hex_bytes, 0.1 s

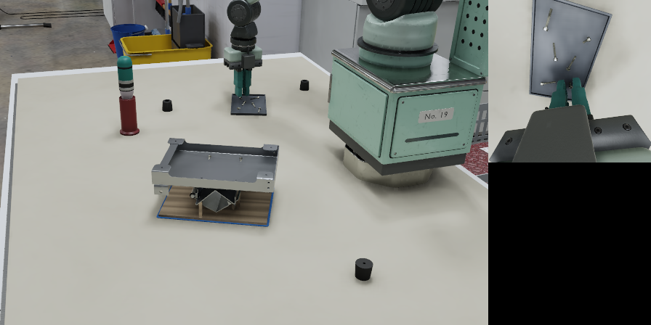R 5 560 1561, -1 100 0, -92 -1 -40, 12. Camera 591, 1 45 89, 100 -2 0

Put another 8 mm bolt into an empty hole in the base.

8087FE824800800800DFC
